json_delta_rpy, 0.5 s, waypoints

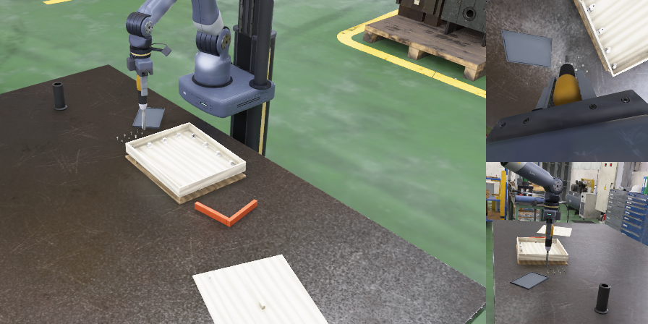R 481 126 178, 0 0 -100, 34 94 0, 36. Base. Camera 1514 1648 1062, -60 -59 -54, -73 68 5

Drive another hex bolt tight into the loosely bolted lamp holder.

{"arm": {"position": {"x": 5.5, "y": -4.1, "z": -6.2}, "grip": 0.00}}
